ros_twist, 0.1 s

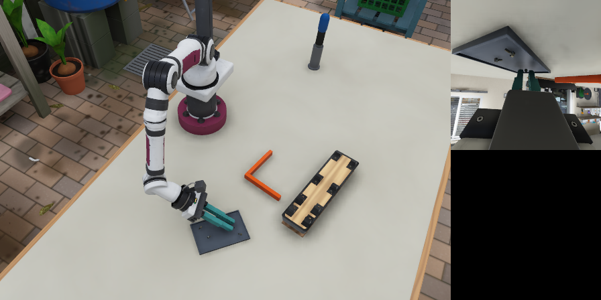R 292 -333 780, 79 23 -57, -28 96 0, 11. Camera 539 -804 1764, -31 55 -78, 87 49 1

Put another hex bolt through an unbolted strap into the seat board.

twist: {linear: {x: -0.002, y: -0.002, z: -0.009}, angular: {x: 0.00, y: 0.00, z: 0.00}}
gripper: {position: 0.011}
